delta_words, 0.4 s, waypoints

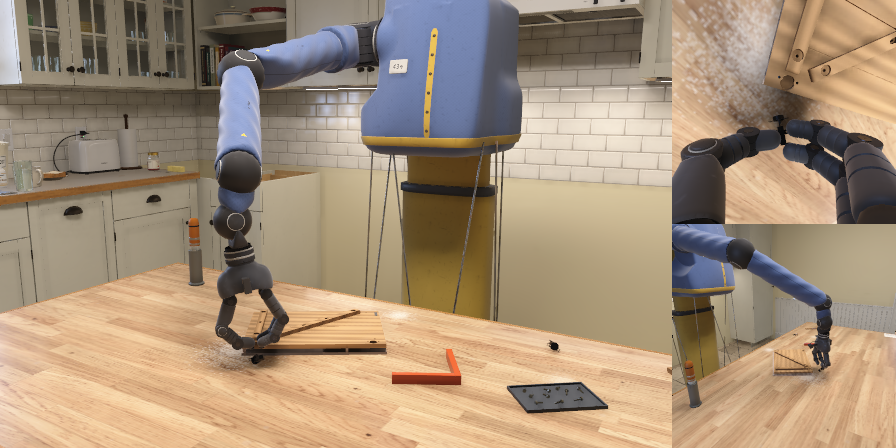R -163 480 1179, 17 99 -4, 95 -15 26, 4, tips 0 -15 159, 15 12 160, -15 10 159. Base. Camera 523, 0 19 98, 100 0 0

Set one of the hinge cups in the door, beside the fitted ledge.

R up 5 open 1t500501500i500501500m500503501
